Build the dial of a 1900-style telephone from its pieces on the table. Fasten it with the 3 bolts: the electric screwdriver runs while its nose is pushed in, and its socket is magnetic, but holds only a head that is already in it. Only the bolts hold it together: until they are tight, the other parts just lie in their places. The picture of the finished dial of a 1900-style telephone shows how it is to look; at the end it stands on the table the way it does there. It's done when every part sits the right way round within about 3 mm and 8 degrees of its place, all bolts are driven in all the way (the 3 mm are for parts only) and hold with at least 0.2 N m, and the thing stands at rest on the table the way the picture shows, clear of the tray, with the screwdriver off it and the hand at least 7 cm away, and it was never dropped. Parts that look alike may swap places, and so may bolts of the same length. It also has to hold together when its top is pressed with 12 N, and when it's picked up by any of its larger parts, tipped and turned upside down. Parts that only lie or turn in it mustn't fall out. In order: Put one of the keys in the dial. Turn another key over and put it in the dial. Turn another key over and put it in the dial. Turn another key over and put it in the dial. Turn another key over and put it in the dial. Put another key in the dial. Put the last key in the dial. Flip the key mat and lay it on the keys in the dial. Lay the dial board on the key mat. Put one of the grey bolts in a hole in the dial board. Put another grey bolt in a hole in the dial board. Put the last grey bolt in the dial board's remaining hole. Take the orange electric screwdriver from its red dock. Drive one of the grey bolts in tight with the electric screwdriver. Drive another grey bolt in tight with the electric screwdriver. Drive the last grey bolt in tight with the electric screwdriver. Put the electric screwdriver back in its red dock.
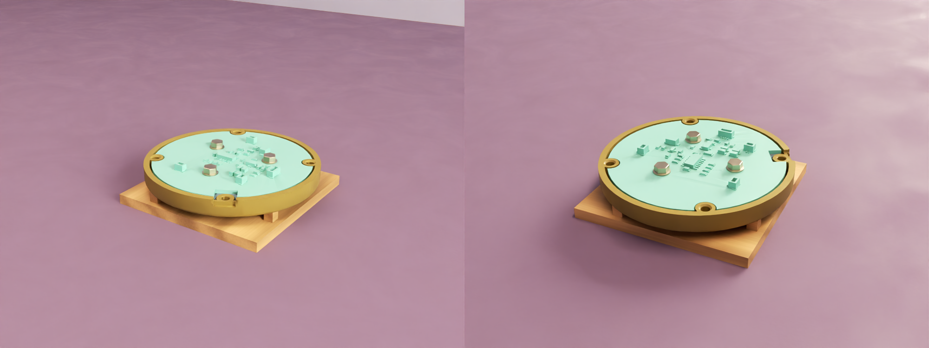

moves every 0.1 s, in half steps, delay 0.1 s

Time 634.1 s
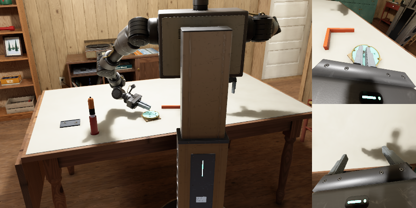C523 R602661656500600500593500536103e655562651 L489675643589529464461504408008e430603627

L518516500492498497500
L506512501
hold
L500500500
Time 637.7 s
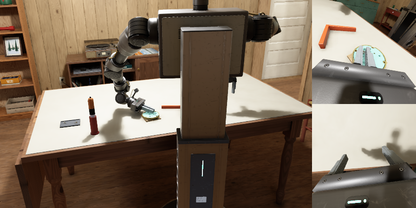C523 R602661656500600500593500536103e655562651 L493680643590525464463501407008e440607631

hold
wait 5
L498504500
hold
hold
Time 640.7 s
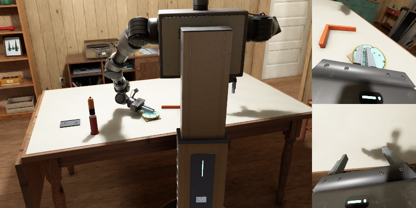C523 R602661656500600500593500536103e655562651 L492680643590525464463501407008e439607630

hold
L500502502
hold
L498502502
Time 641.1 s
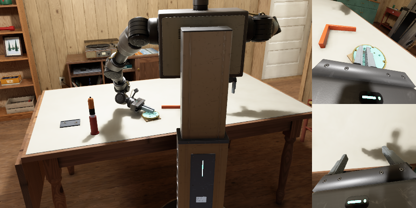C523 R602661656500600500593500536103e655562651 L493680643590525464463501407008e440607631

hold
L500502500
hold
hold
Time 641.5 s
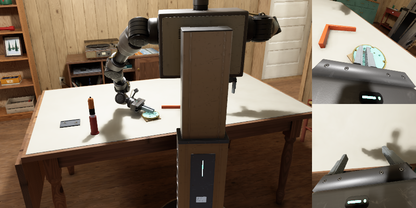C523 R602661656500600500593500536103e655562651 L492680643590525464463500407008e440607631

hold
hold
hold
L500502500500500500506
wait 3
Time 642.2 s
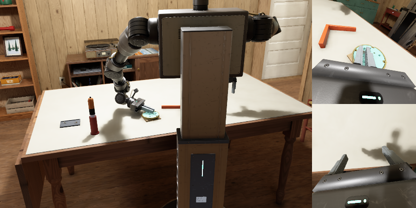C523 R602661656500600500593500536103e655562651 L492680643590525464463500407009e440607631

hold
hold
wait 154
L500498498
L498486498502500500500e475492488
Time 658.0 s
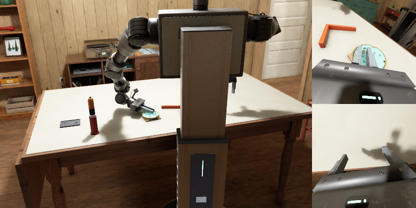C523 R602661657500600500593500536103e655562651 L492680643590525464463500407014e440607631

L492472499508502501500
L468470499524506502500
L443476495542512502500
L423486494556518503500
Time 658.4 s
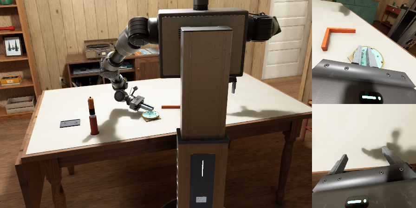C523 R602661656500600500593500536103e655562651 L489676643589530465460510409014e428603625

L415494495565524505500
L413500497567528504500e434442473
L411502495567532506500
L409502496565534507500
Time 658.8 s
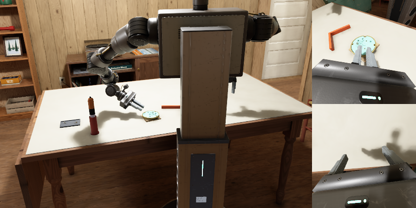C523 R602661656500600500593500536103e655562651 L474675642583545467448541425014e417595620

L409502496563536507500
L407502496561540509500
L409502496559544509500
L409502496557546509500
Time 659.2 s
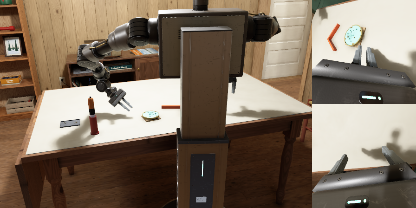C523 R602661656500600500593500536103e655562651 L456675641572563472431563465014e408585615

L409500496555548511500
L407500496553550512500
L407500496549552514500
L407500496547554514500
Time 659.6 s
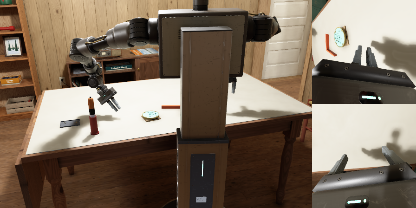C523 R602661657500600500593500536103e655562651 L438675640559577477423563514014e401577610

L407500496546556516500e478462476
L407500494542558517500
L407500490540560519500
L406498484536562519500
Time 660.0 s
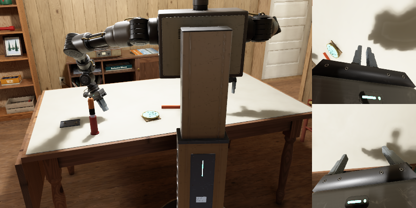C523 R602661657500600500593500536103e655562651 L419676639543589484432544559014e397570606

L408498482534564521500
L412498479530564522500
L412498475528564524500
L413498471524564524500
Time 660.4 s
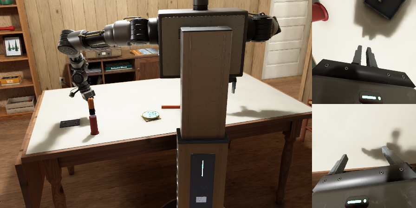C523 R602661656500600500593500536103e655562651 L401675636525597491462518591014e393565598

L413498465520566526500
L413498463518566527500
L414498461514566527500
L421502462510562527500
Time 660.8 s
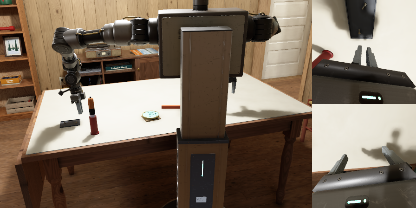C523 R602661656500600500593500536103e655562651 L383675630506600499504500600014e390561588

L429508470508554525500
L444516477506544522500
L456524482503532516500
L477528490501518510500
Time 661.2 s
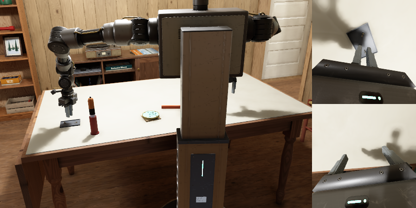C523 R602661656500600500593500536103e655562651 L369677623490599506542499591014e389559582

L492526497500508504500
L500516500
hold
hold
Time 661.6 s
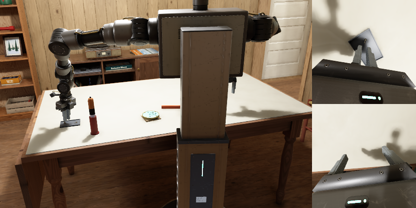C523 R602661657500600500593500536103e655562651 L366682622486599507549500587014e389562583

hold
hold
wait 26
L496500502
L487502507
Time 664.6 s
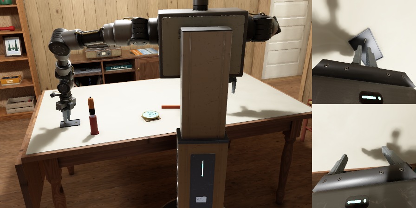C523 R602661656500600500593500536103e655562651 L366682622486599508549500587014e389562583

L479506514e506506524
L473508516500502500500
L473512516
L477518510
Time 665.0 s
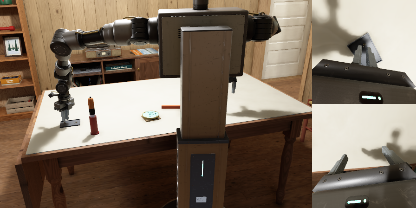C523 R602661656500600500593500536103e655562651 L362682625487599508549500587014e390563587

L485520507
L492516503
L498512500
L498506500
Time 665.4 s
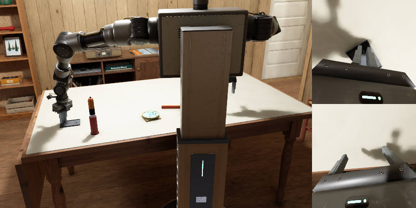C523 R602661656500600500593500536103e655562651 L359686626487599508550500587014e392567591

hold
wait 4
L502498500
L502498500500500500494
hold
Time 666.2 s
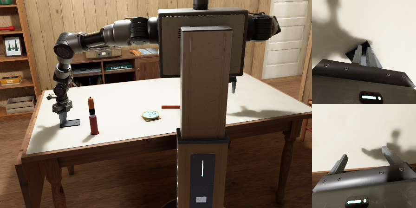C523 R602661656500600500593500536103e655562651 L359687626486599508550500587014e392567592

hold
L500498500500500500497
hold
L500500500500500500497
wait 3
